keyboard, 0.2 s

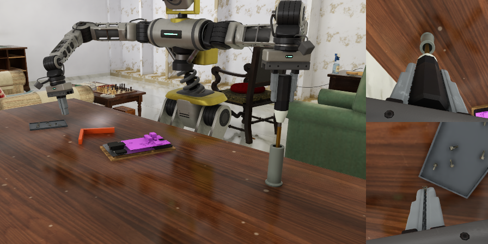R -496 376 1417, 19 98 -7, -85 20 48, 2. L 264 184 885, 0 100 0, -100 0 -3, 34. Base. Camera 1194, 0 28 96, 100 -2 0

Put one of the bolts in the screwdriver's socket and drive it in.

R> d35 r11 s19 k7 q12 l7 x2 L> a8 r26 w6 e2 x33
